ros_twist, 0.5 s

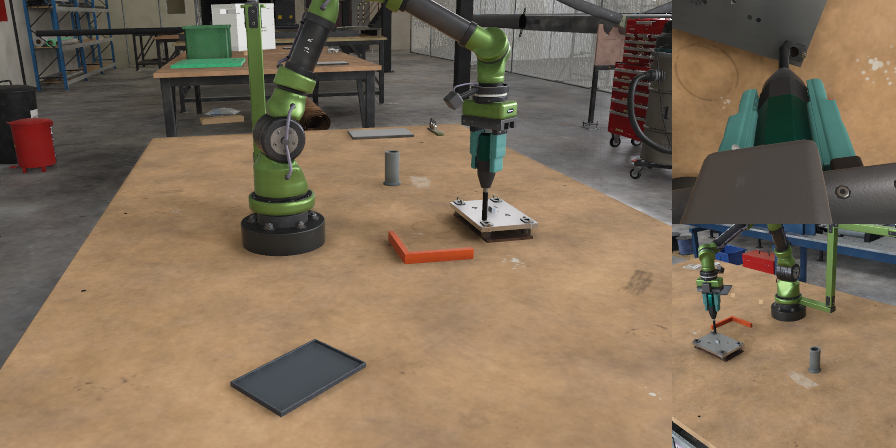R 399 -64 915, 1 1 -100, 50 -87 0, 34. Camera -70 -1216 1199, 14 94 -32, 99 -15 -2

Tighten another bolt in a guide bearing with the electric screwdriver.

twist: {linear: {x: 0.001, y: 0.001, z: -0.001}, angular: {x: 0.00, y: 0.00, z: 0.00}}
gripper: {position: 0.000}
